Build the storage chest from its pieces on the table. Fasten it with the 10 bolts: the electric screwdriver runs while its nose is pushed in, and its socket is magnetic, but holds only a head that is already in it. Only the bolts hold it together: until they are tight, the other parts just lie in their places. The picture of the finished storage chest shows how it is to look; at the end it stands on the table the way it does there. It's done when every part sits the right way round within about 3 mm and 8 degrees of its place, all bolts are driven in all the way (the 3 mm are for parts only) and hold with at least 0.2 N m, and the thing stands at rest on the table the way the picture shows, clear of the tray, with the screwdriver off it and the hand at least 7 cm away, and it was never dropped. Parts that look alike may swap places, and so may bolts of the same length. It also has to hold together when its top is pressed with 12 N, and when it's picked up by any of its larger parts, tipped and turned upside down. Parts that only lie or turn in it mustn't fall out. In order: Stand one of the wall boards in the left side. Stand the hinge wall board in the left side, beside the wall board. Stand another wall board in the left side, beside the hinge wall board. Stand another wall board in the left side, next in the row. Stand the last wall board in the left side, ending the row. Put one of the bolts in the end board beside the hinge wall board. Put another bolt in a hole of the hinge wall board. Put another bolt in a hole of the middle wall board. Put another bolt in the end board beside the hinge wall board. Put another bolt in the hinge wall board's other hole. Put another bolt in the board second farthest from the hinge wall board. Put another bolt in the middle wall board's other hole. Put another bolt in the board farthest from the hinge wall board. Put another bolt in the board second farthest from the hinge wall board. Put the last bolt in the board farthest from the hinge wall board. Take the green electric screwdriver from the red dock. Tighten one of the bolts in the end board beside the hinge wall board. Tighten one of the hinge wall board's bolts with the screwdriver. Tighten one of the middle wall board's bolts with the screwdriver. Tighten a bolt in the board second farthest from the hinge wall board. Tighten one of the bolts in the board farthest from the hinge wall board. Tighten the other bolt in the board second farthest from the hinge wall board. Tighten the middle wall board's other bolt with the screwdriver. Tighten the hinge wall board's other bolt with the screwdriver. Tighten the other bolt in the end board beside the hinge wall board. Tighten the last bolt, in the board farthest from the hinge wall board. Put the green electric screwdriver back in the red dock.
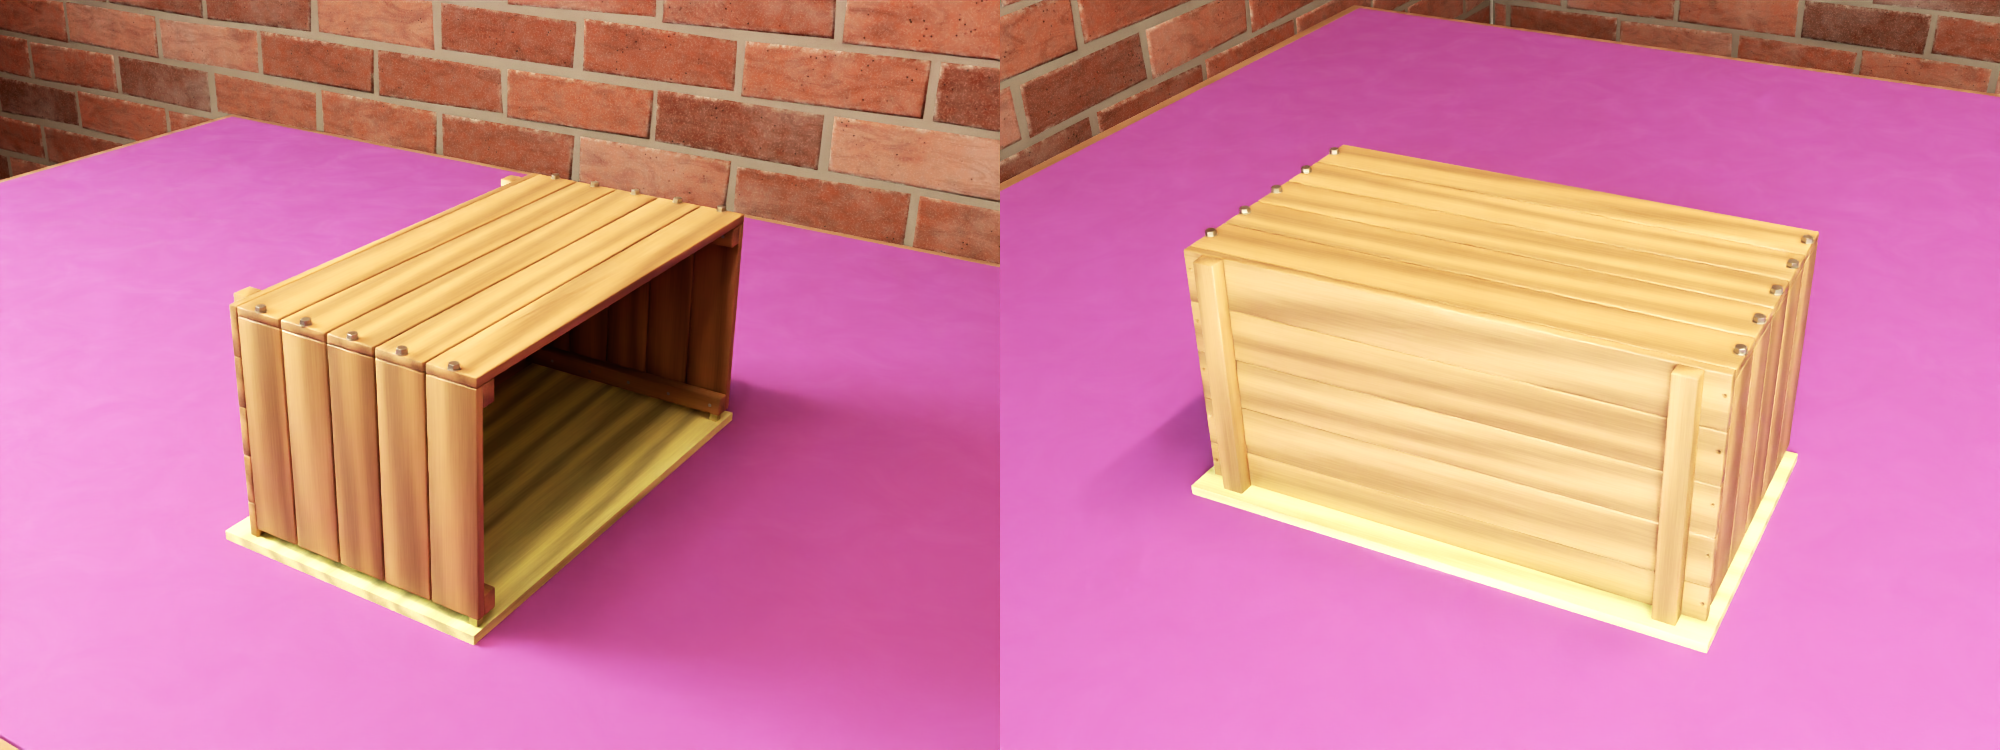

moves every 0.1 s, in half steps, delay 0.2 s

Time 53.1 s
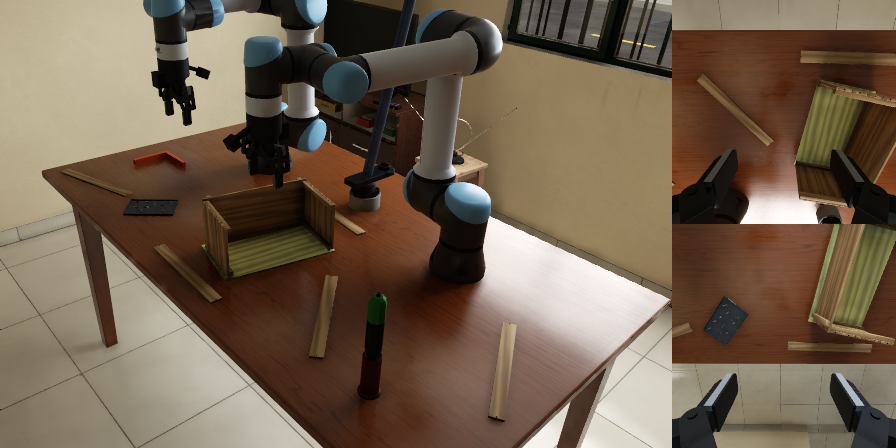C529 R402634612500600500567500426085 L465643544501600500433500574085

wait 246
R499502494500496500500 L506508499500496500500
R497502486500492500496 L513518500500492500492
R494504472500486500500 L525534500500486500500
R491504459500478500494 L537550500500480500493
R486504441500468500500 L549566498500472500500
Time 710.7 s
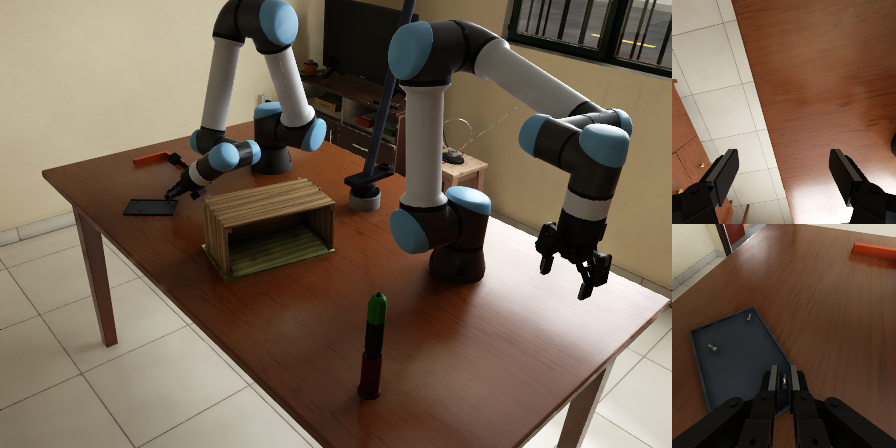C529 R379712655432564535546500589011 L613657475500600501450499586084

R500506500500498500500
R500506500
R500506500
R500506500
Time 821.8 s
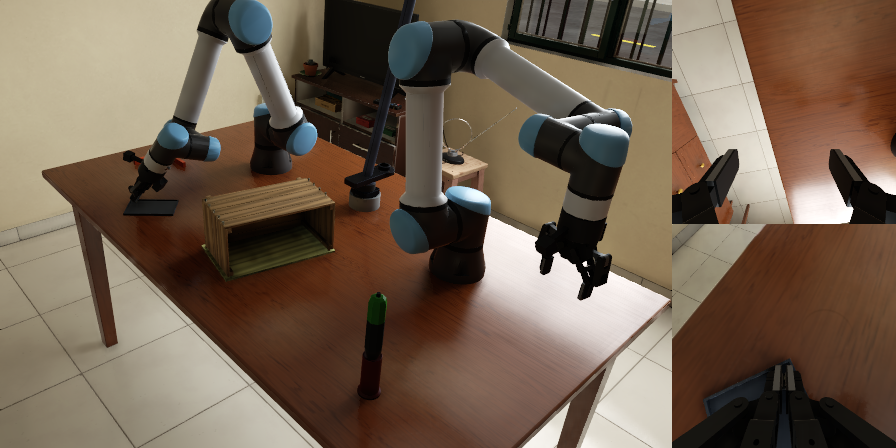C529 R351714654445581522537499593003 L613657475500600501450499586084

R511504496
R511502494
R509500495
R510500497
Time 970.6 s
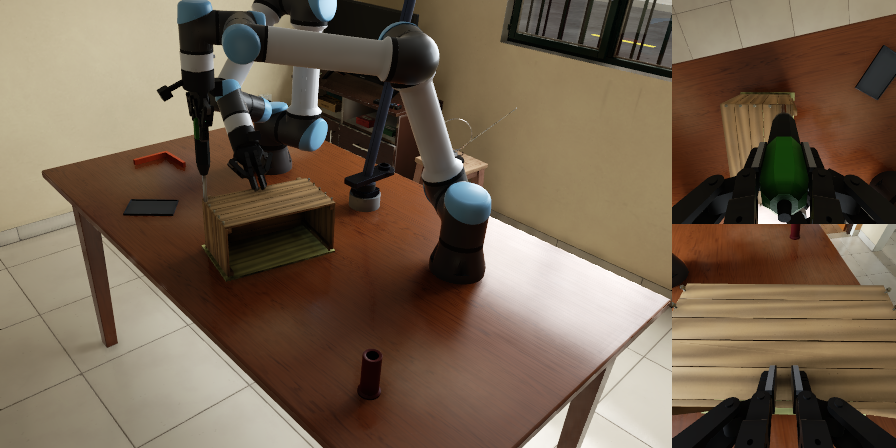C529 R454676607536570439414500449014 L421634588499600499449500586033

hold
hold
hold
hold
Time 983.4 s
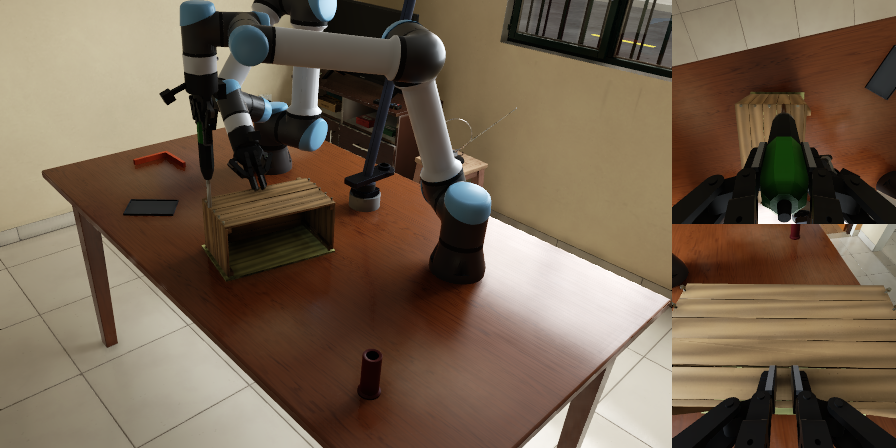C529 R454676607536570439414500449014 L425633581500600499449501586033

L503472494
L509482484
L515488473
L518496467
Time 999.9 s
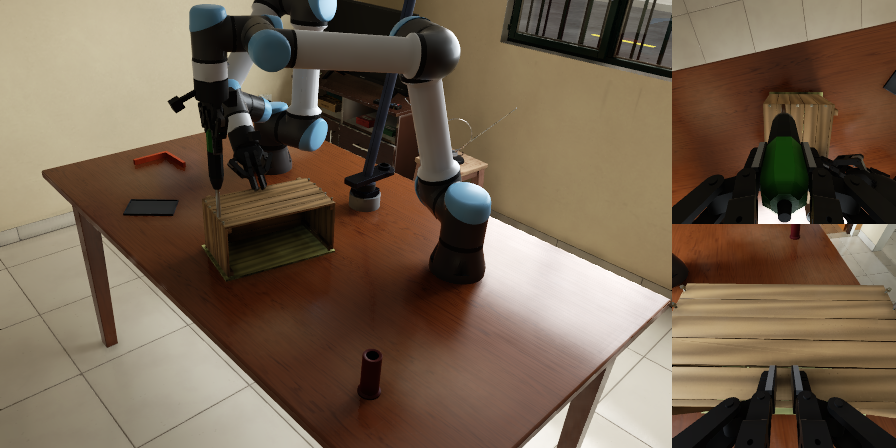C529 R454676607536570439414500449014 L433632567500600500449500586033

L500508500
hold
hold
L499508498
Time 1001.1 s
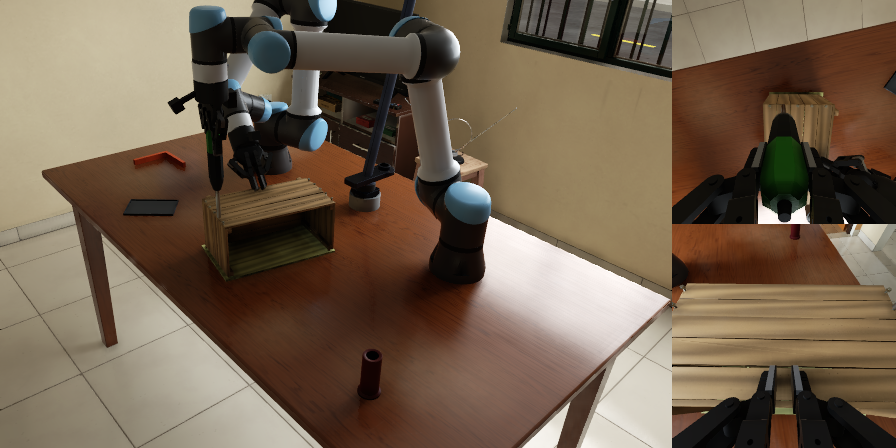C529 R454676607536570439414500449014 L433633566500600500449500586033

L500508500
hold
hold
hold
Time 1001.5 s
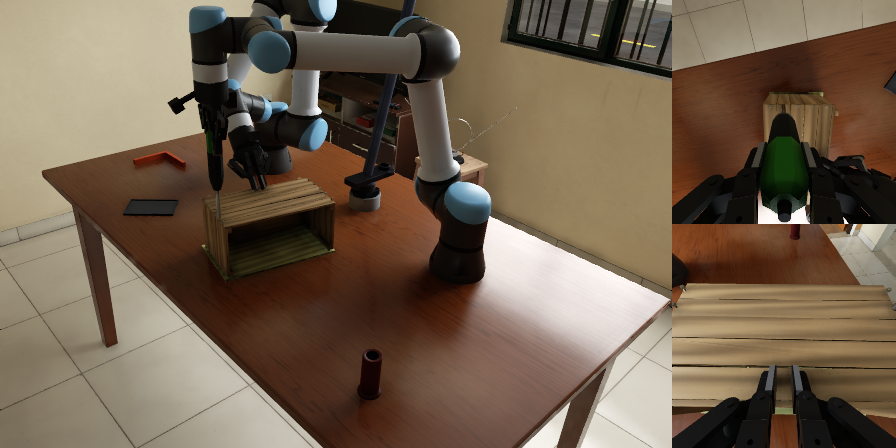C529 R454676607536570439414500449014 L433633566500600500449500586033

hold
L498508501
hold
hold
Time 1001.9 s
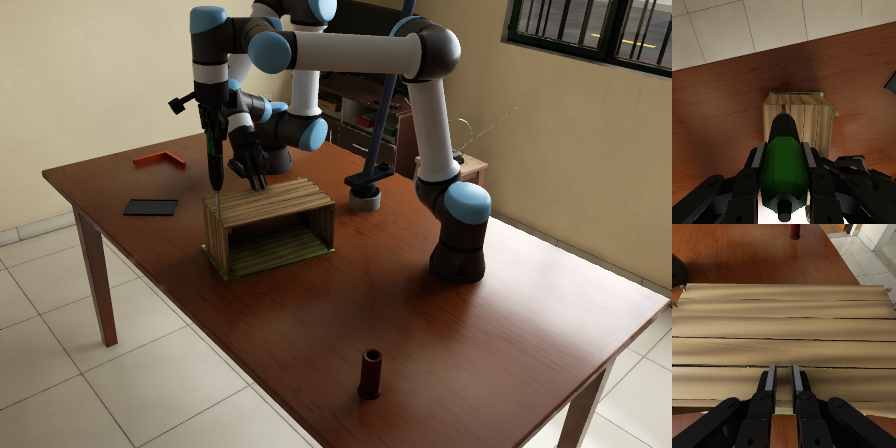C529 R454676607536570439414500449014 L433633566500600500449500586033

hold
L499508498
hold
hold
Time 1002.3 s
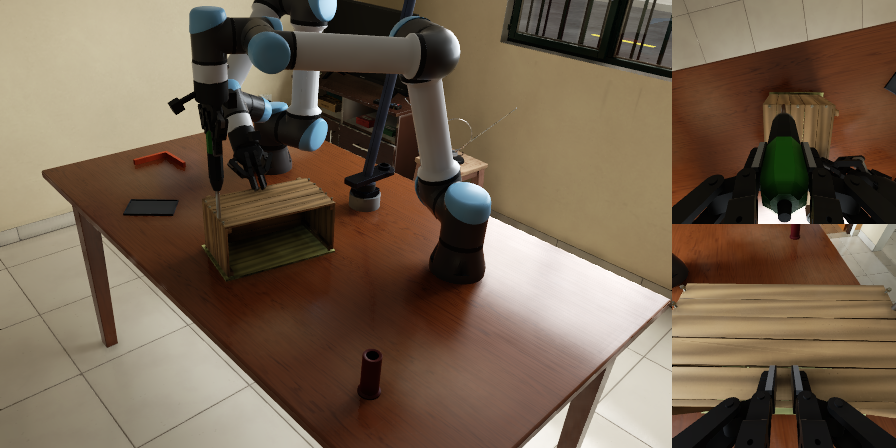C529 R454676607536570439414500449014 L433633567500600500449500586033

hold
hold
hold
hold
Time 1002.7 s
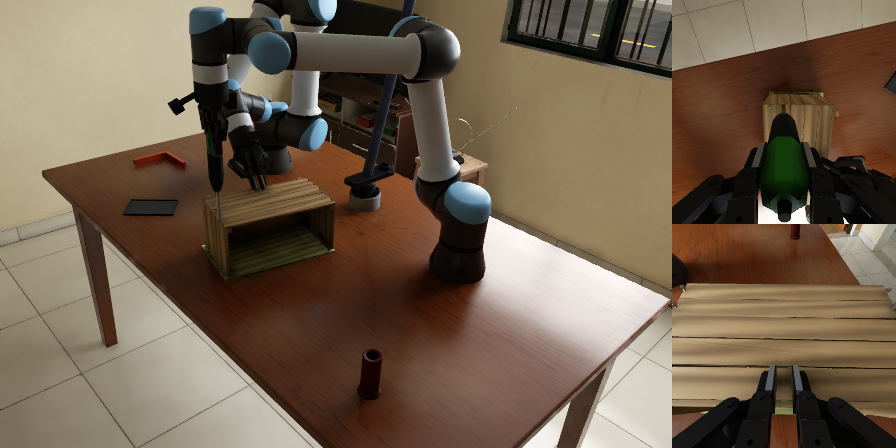C529 R454676607536570439414500449014 L433634566500600500449500586033

hold
hold
L500508500
hold
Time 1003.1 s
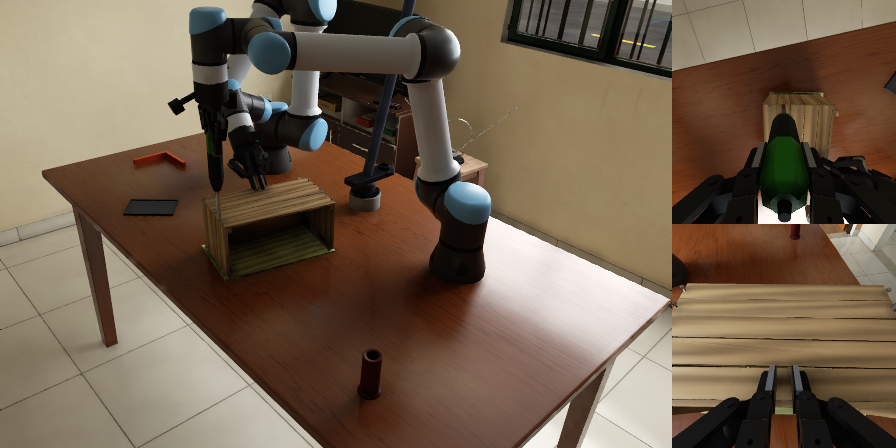C529 R454676607536570439414500449014 L433634566500600500449500586033

hold
hold
hold
L498508501
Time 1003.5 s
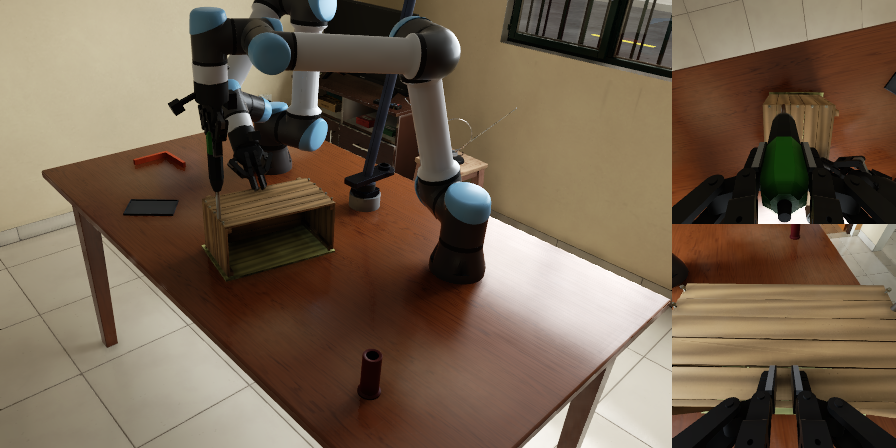C529 R454676607536570439414500449014 L433634566500600500449500586033

hold
hold
hold
hold
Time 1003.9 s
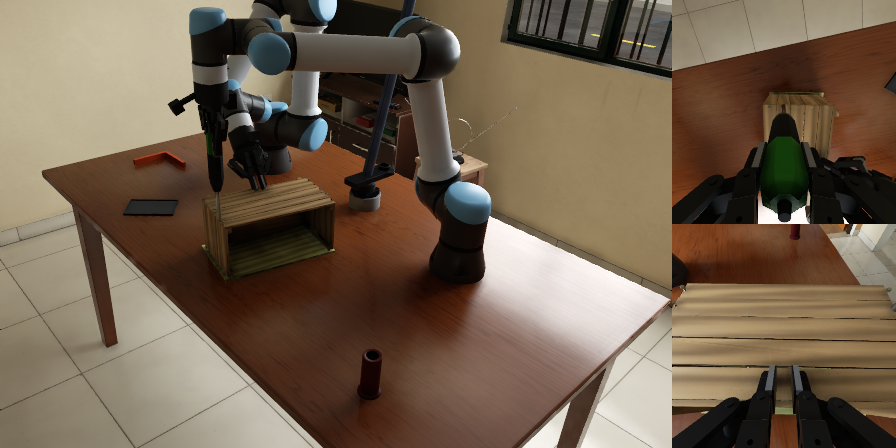C529 R454676607536570439414500449014 L433634566500600500449500586033

hold
hold
hold
hold
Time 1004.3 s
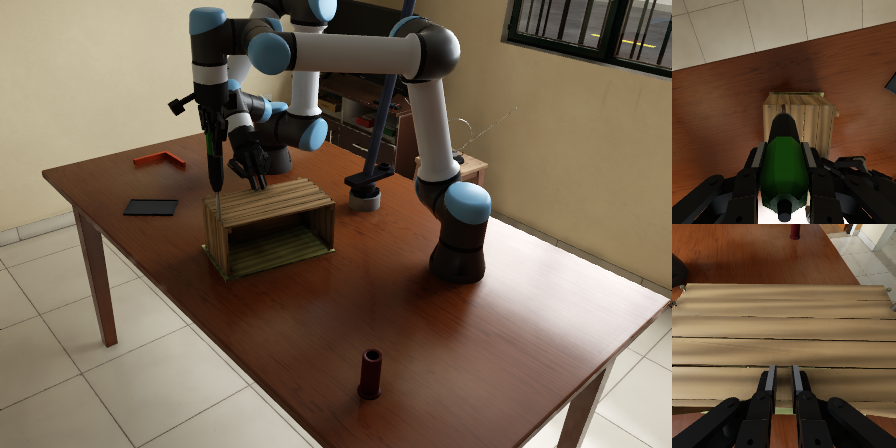C529 R454676607536570439414500449014 L433634566500600500449500586033

hold
hold
hold
hold
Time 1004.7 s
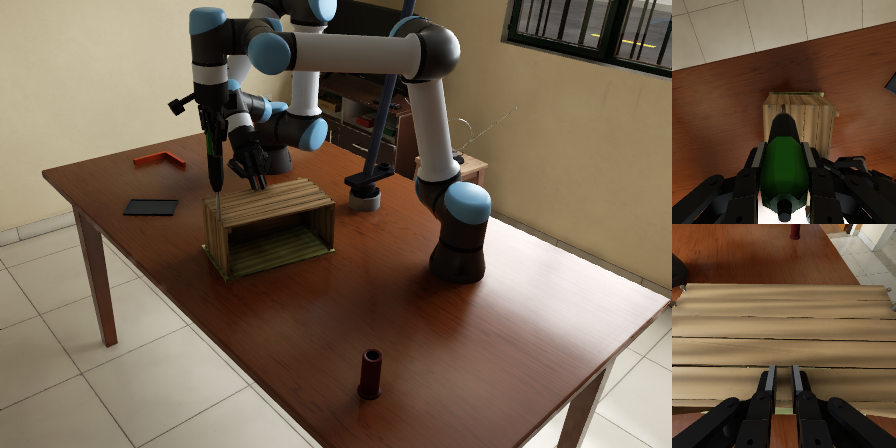C529 R454676607536570439414500449014 L433634566500600500449500586033

hold
hold
hold
hold
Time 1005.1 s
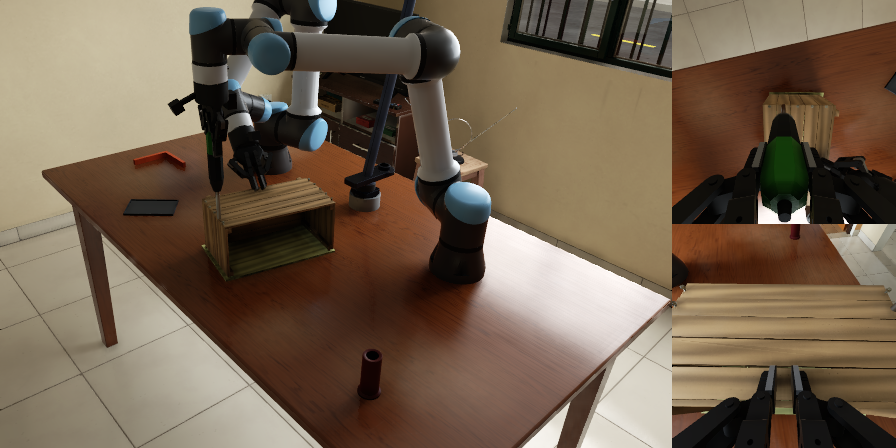C529 R454676607536570439414500449014 L433634566500600500449500586033

hold
hold
hold
hold
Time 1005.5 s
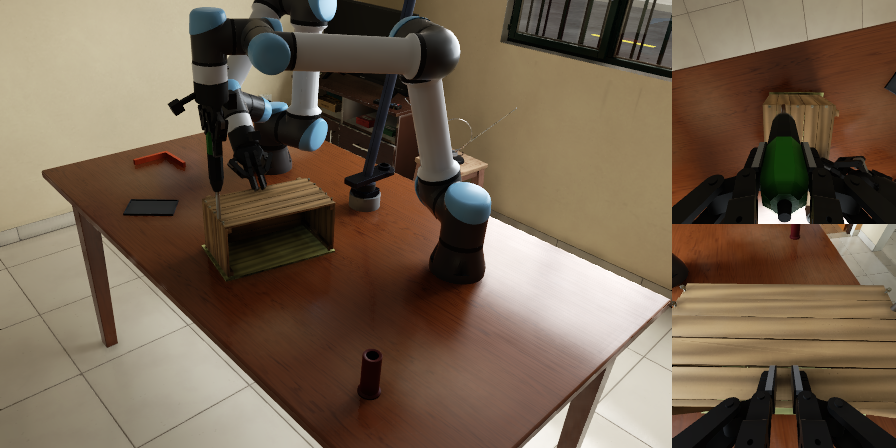C529 R454676607536570439414500449014 L433634566500600500449500586033

hold
hold
hold
hold
hold
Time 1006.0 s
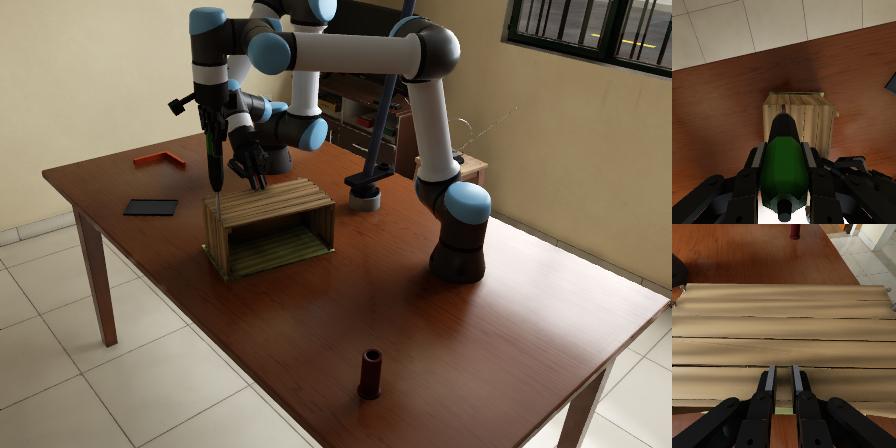C529 R454676607536570439414500449014 L433634566500600500449500586033

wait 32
L500502500
L500494500
L500486500
L500480500
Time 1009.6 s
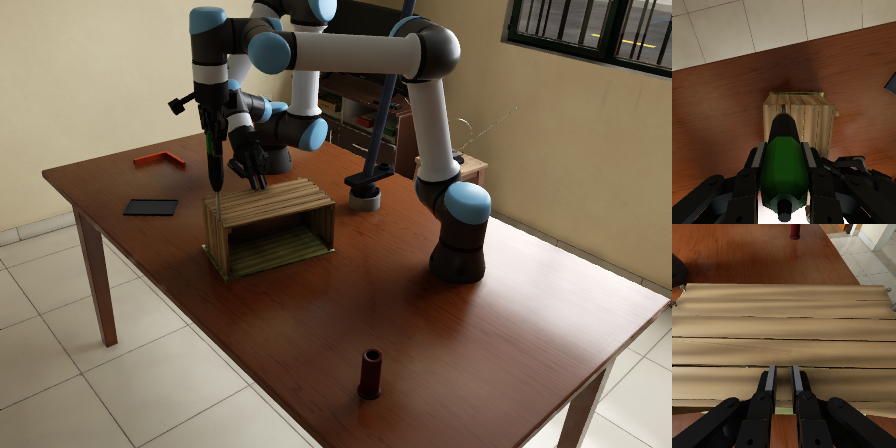C529 R454676607536570439414500449014 L433633566500600500449500586033

L498468501
L498466501
L500466500
L503466501
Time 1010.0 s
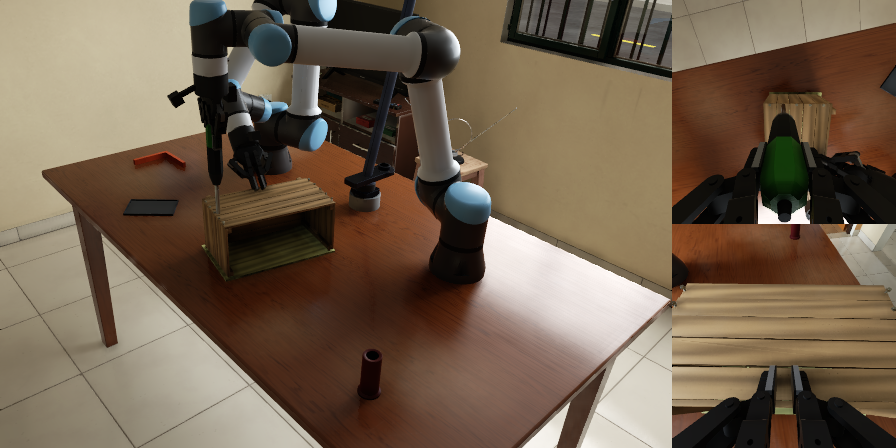C529 R454676607536570439414500449014 L433629567499600500449500586033

L522474506
L547484515
L571490525
L591494532
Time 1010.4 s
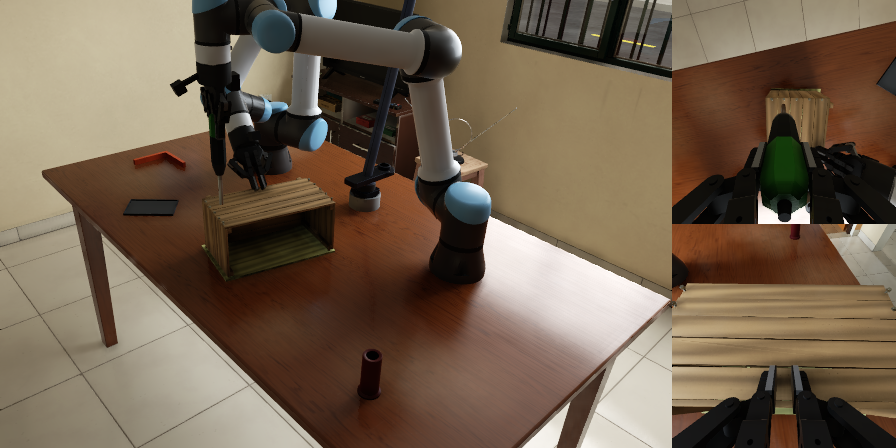C529 R454676607536570439414500449014 L438623568499600500449500586033

L600494537
L601496538
L601498538
L601498538
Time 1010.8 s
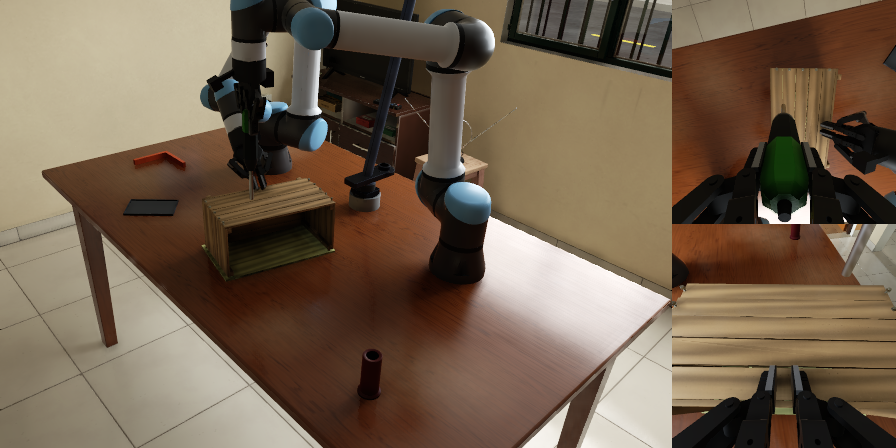C529 R454676607537570439414500449014 L456622575499600500449499586033

L601498538
L599500539
L602498540
L601496538
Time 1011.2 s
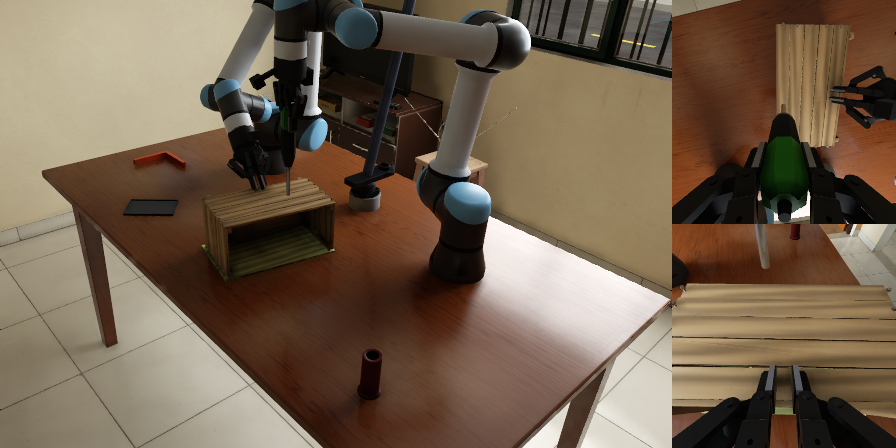C529 R454676607537570439414500449014 L478623583499600500449500586033

L594498535
L580500529
L557504521
L534510511
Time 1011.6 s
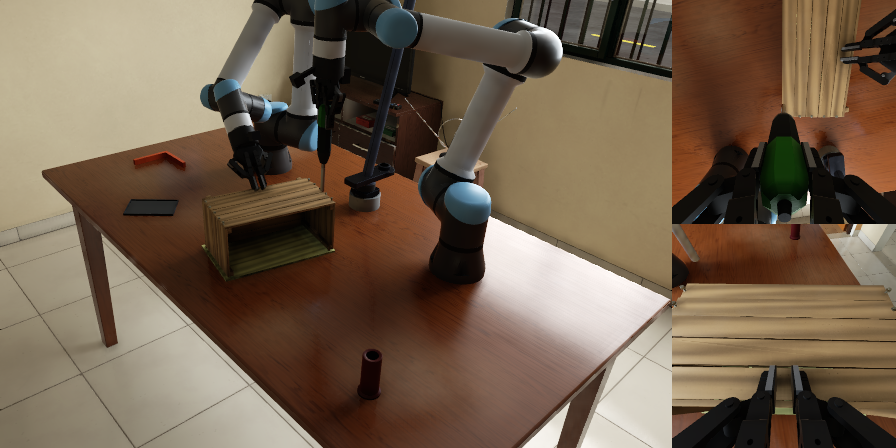C529 R454676607537570439414500449014 L499623591499600500449500586033

L514516504
L504516500
L502510499
hold
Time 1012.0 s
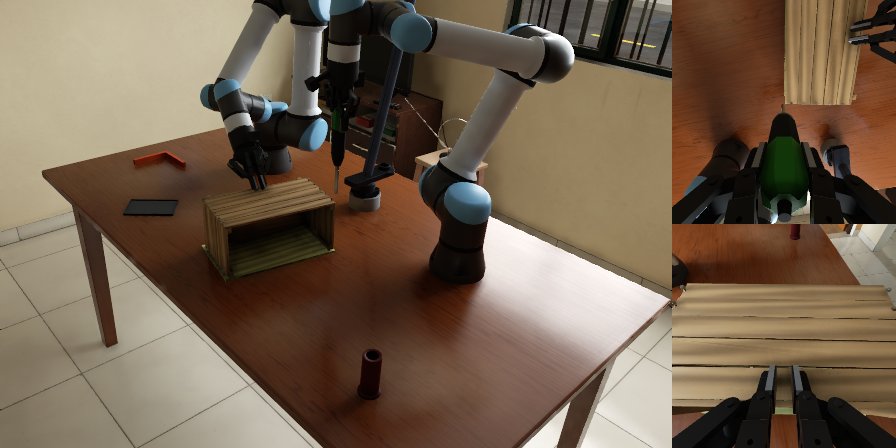C529 R454676607537570439414500449014 L506627593499600500449500586033

hold
hold
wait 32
L497498504
L495498507
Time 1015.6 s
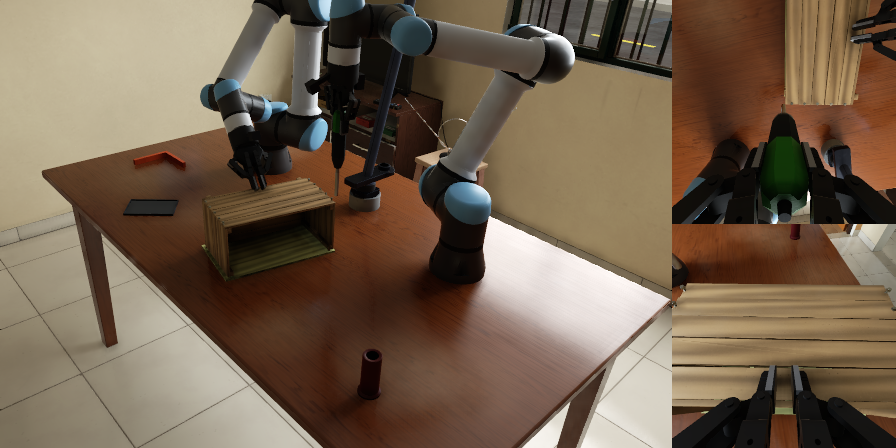C529 R454676607537570439414500449014 L506627593499600500449500586033

L491498512
L486502519
L487506518
L492510511
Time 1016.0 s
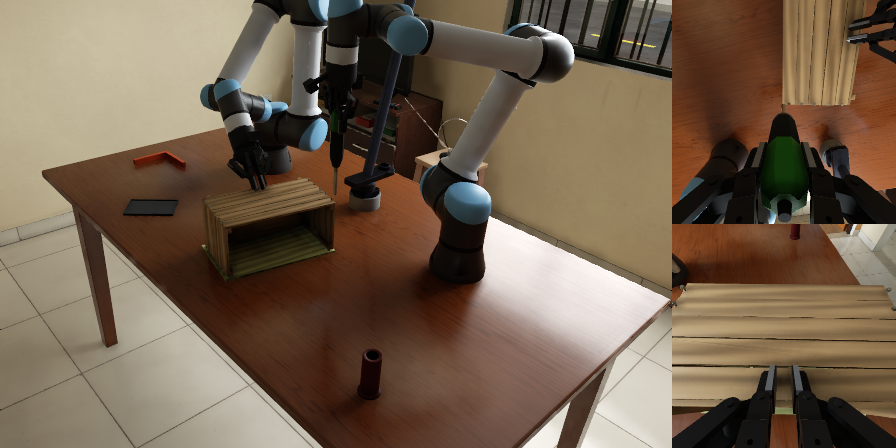C529 R454676607536570439414500449014 L504628596499600500449500586033

L497508504
hold
L500498500
hold
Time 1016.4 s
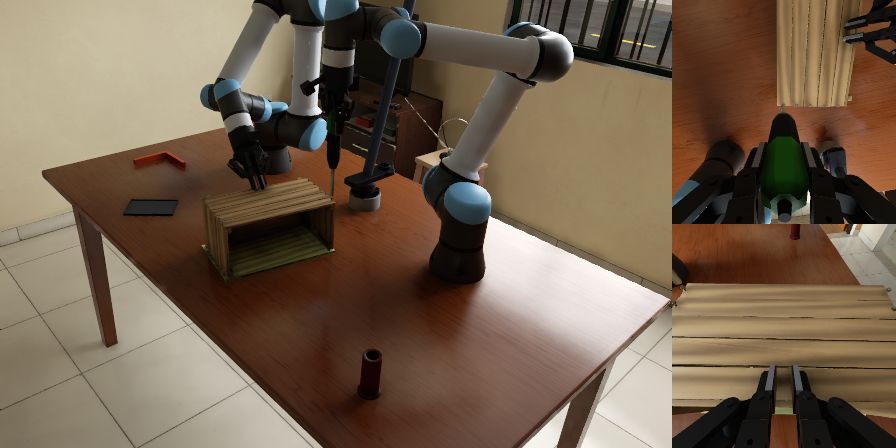C529 R454676607536570439414500449014 L503630598499600500449500586033

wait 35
L500502500
L500506500
L500506500
L500506500
L500506500
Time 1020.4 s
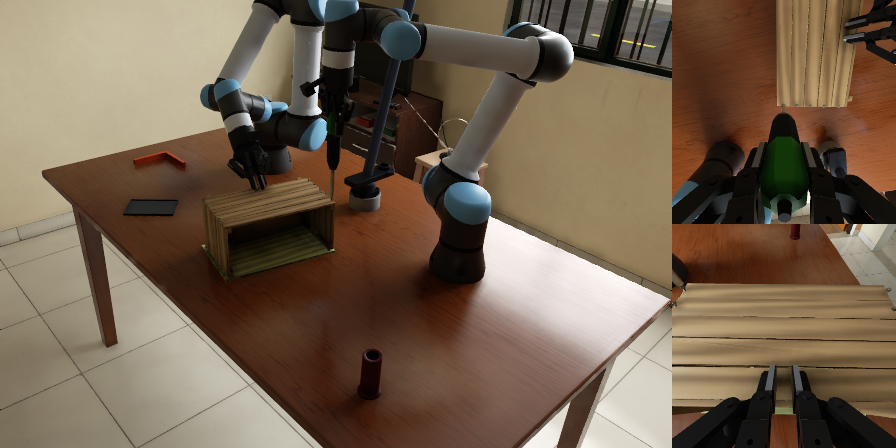C529 R454676607536570439414500449014 L503631597499600500449500586033

L500508500
L500508500
hold
hold
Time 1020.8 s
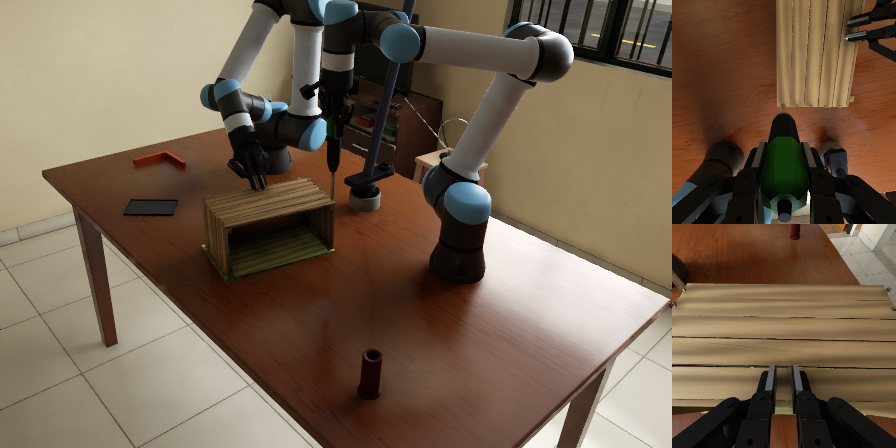C529 R454676607536570439414500449014 L503632598500600500449500586033

hold
L500506500
hold
L500506500
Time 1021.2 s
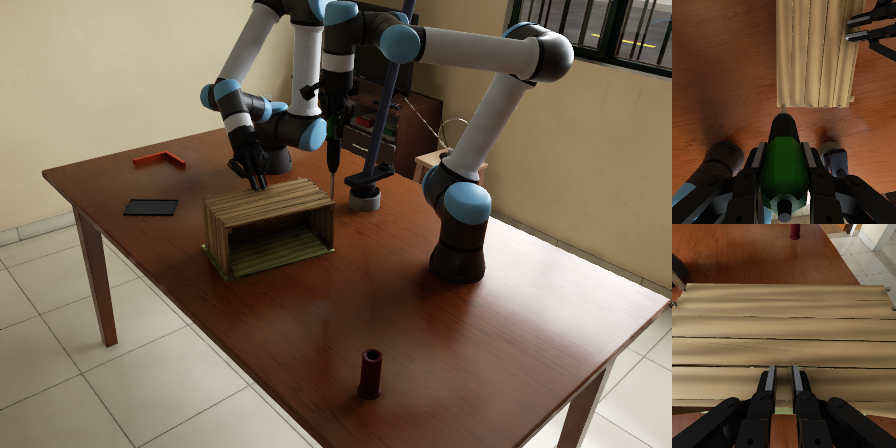C529 R454676607536570439414500449014 L503632598500600500449500586033

hold
L500506500
hold
hold
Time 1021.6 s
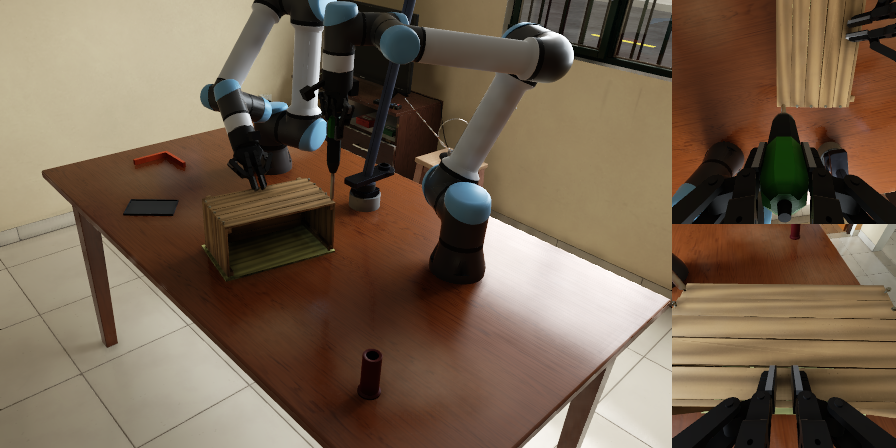C529 R454676607536570439414500449014 L503632598500600500449500586033

L499506498
hold
L500506500
hold
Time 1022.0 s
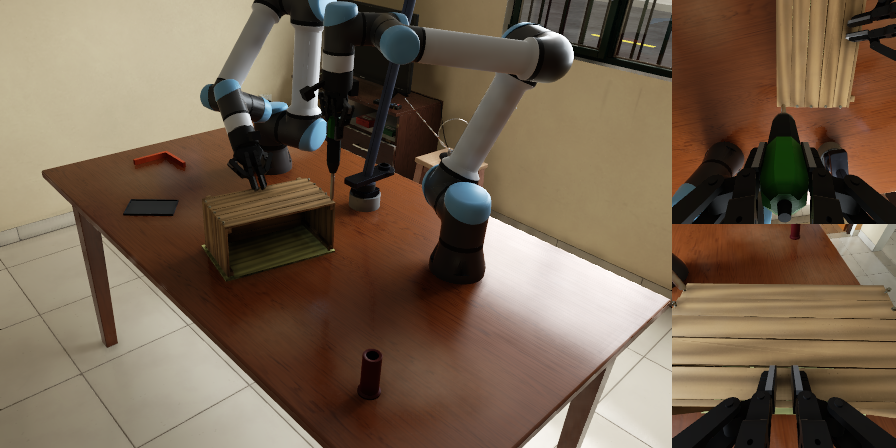C529 R454676607536570439414500449014 L503633597500600500449500586033

L500508500
hold
hold
hold
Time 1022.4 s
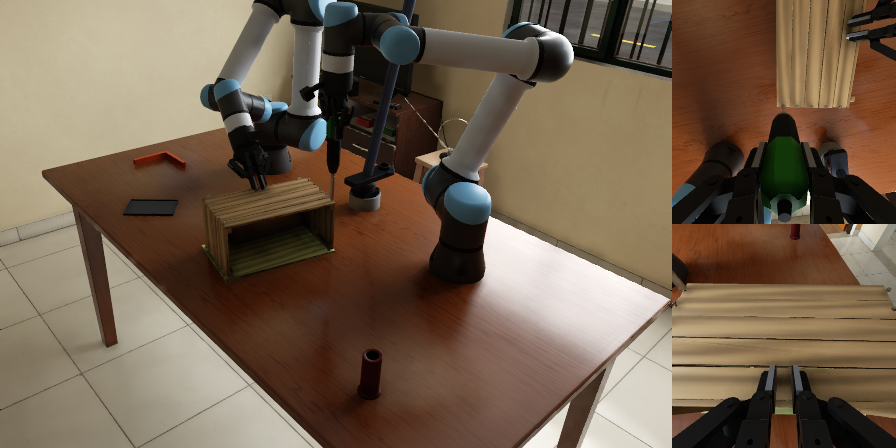C529 R454676607536570439414500449014 L503633597500600500449500586033

hold
hold
hold
hold
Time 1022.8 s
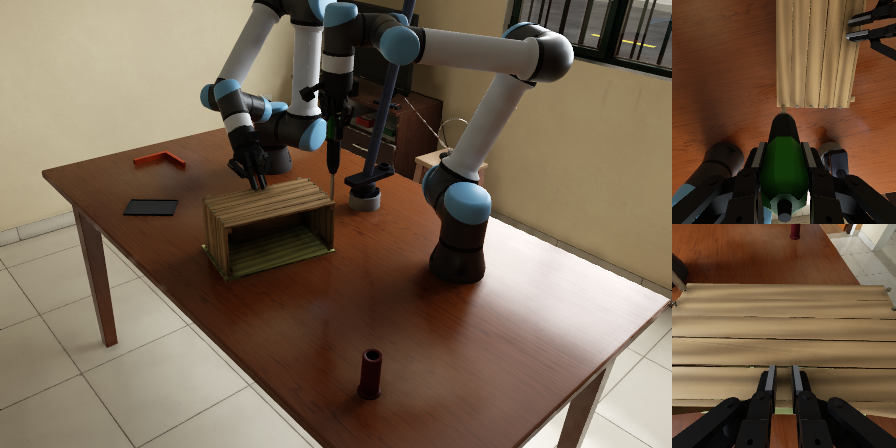C529 R454676607536570439414500449014 L503633597500600500449500586033

L500506500
L500508500
hold
hold
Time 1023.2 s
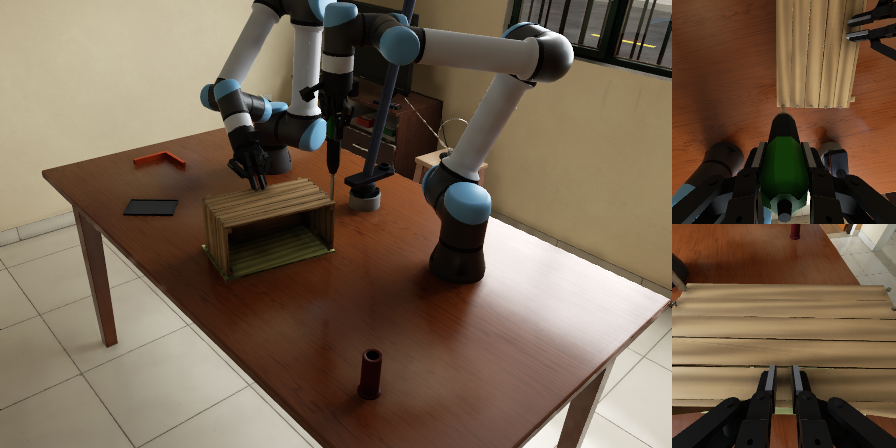C529 R454676607536570439414500449014 L503633597500600500449500586033

hold
hold
hold
hold
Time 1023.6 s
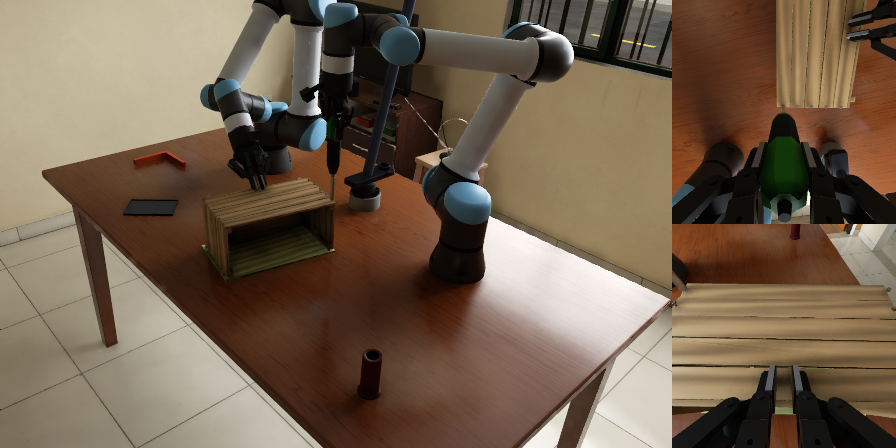C529 R454676607536570439414500449014 L503633598500600500449500586033

hold
L500508500
hold
hold
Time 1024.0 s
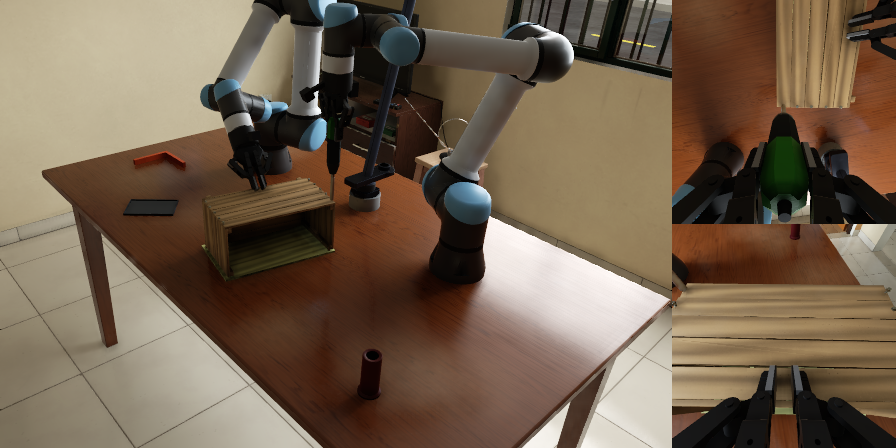C529 R454676607536570439414500449014 L503633598500600500449500586033

hold
hold
hold
hold
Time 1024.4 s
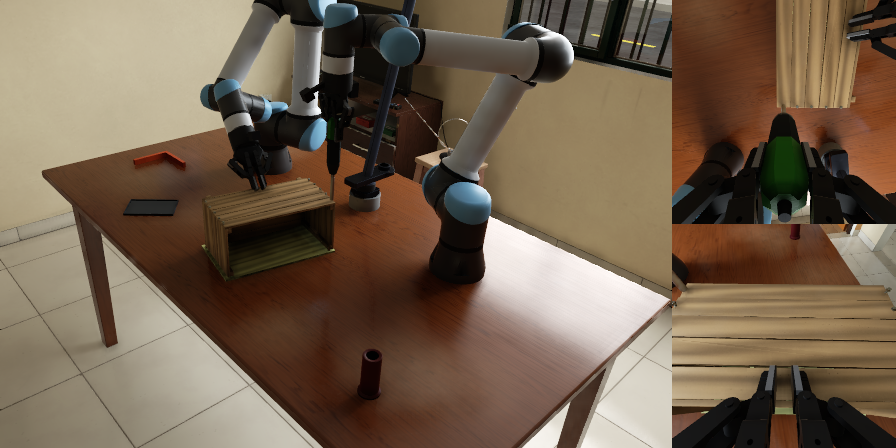C529 R454676607536570439414500449014 L503634598500600500449500586033

hold
hold
hold
hold
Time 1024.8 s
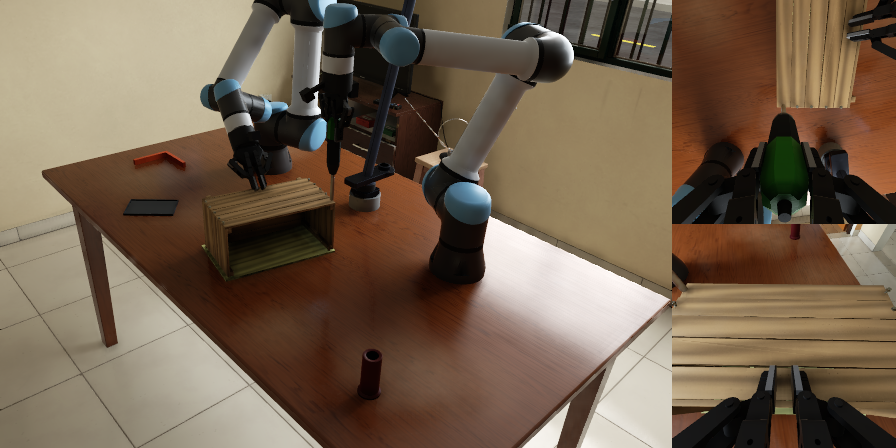C529 R454676607536570439414500449014 L503634598500600500449500586033

L500508500
hold
L500506500
hold
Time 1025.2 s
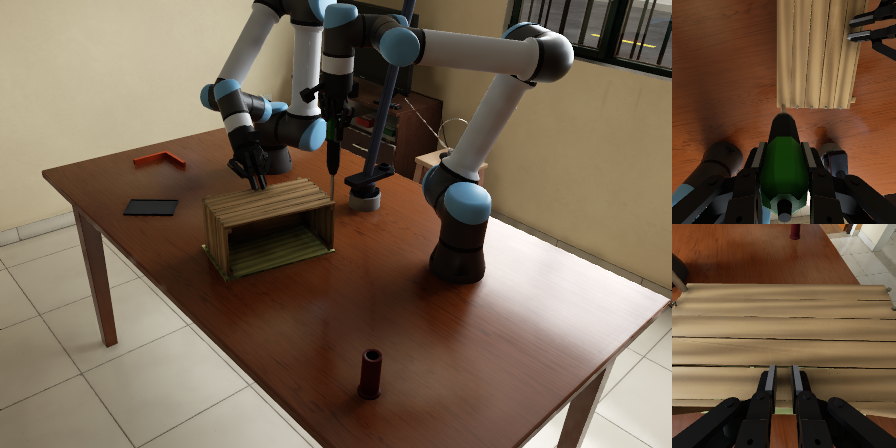C529 R454676607536570439414500449014 L503634598500600500449500586033

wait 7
L500500500
L500494500
L500488500
L500482500
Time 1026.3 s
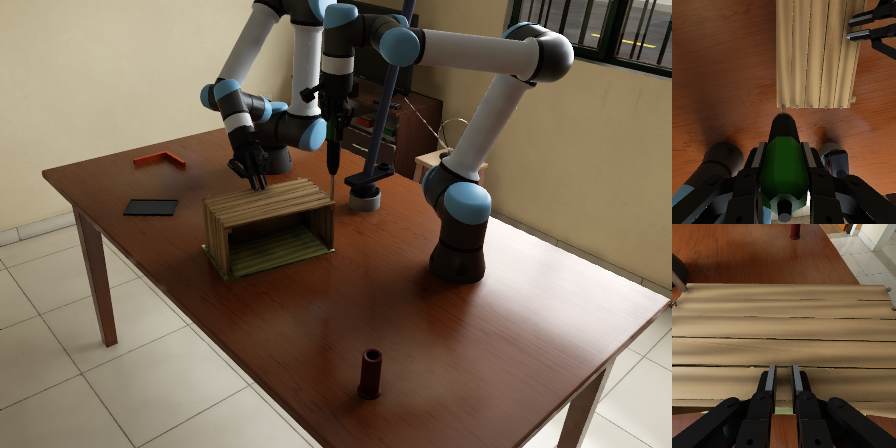C529 R454676607536570439414500449014 L503633598500600500449500586033

L500474500
L498472501
L494476510
L489484522
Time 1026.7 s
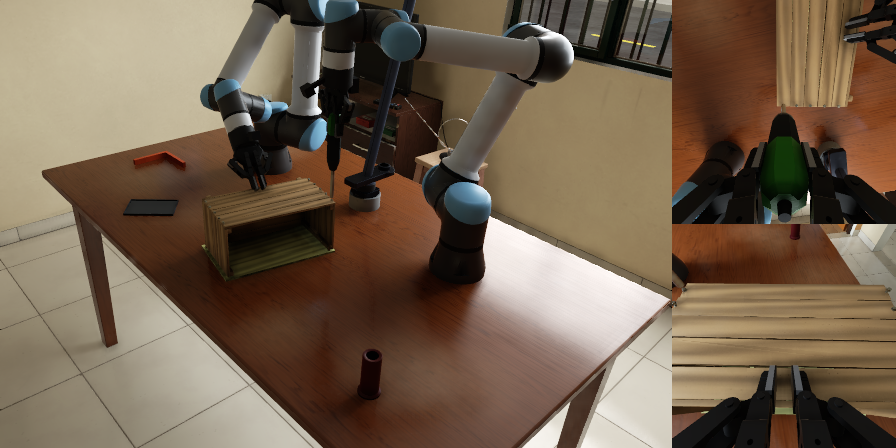C529 R454676607536570439414500449014 L503629598499600500449500586033

L486494533
L482502535
L487506523
L494508510
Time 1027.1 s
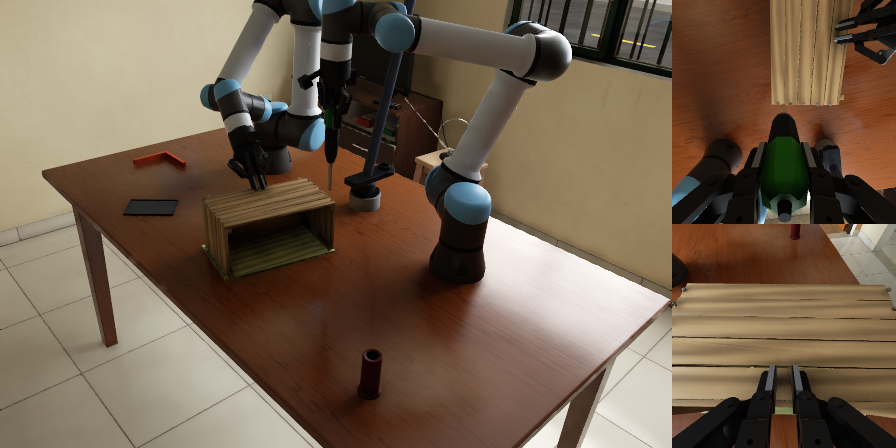C529 R454676607536570439414500449014 L501627603499600499449500586033

L499504503
hold
L500498500
hold
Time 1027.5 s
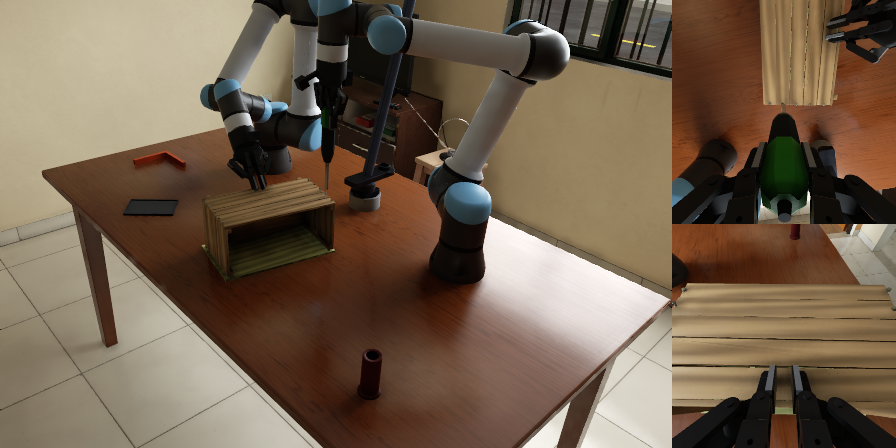C529 R454676607536570439414500449014 L499629605499600500449500586033

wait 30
L500500500
L502504499
L502506499
L500506500
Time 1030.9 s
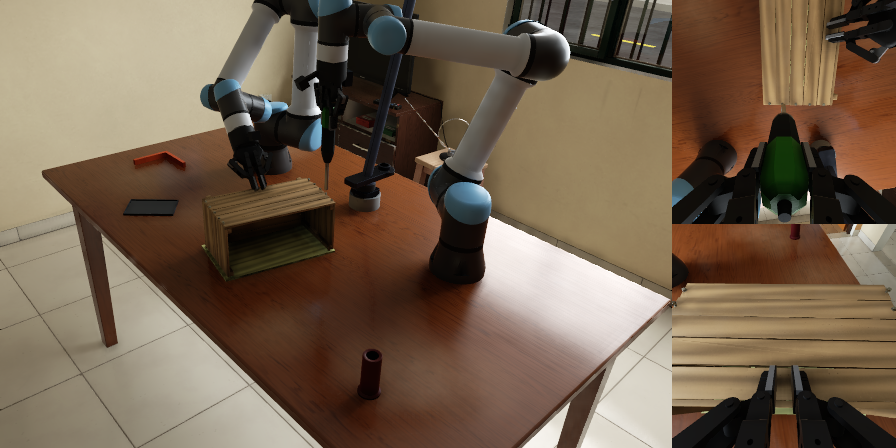C529 R454676607536570439414500449014 L499629605499600500449500586033

L500506500
L500508500
L500508500
L500508500
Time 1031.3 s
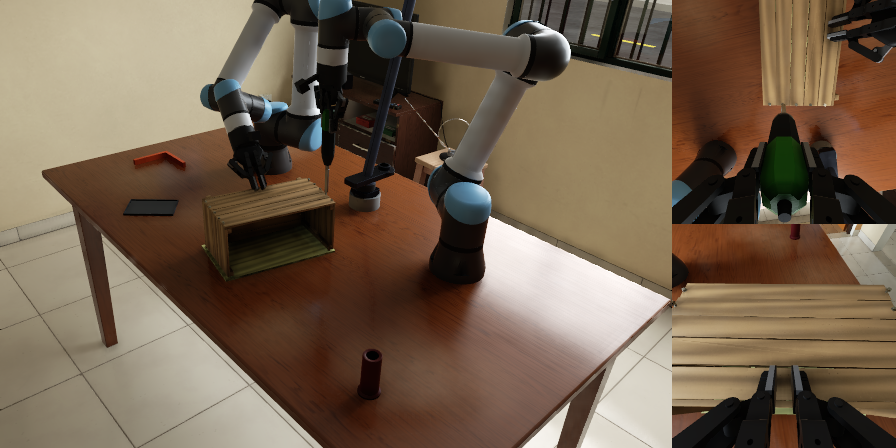C529 R454676607536570439414500449014 L500631605499600500449500586033

hold
hold
L501506502
hold
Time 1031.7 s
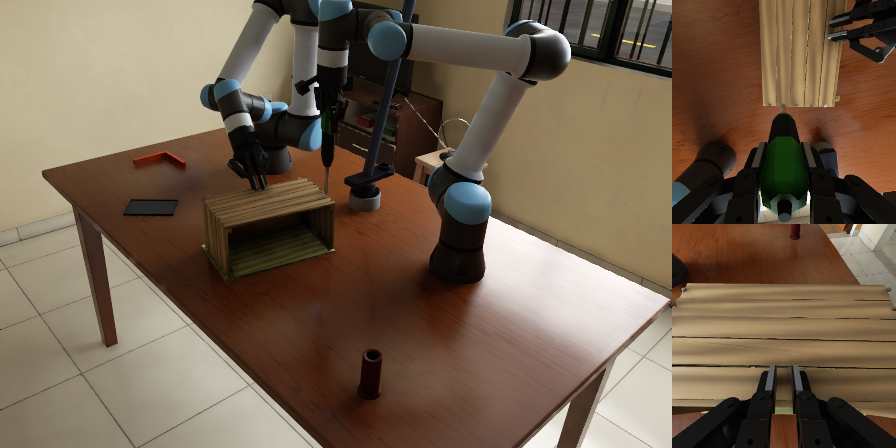C529 R454676607536570439414500449014 L499632605499600499449500586033

L501504502
L500506500
hold
hold
